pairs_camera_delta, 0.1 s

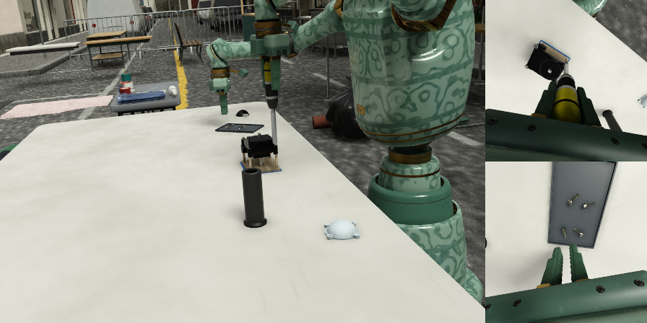R -65 -183 1778, 8 95 31, -10 31 -95, 13. L 72 -193 1234, 7 95 30, 47 23 -85, 31. Base. Camera 428, -8 -95 -31

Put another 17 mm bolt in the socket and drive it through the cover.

R: position x=+0 y=+0 z=+0 | L: position x=+0 y=+4 z=+1 rotation rx=+0.2 ry=+0.0 rz=+0.0 grip=-9
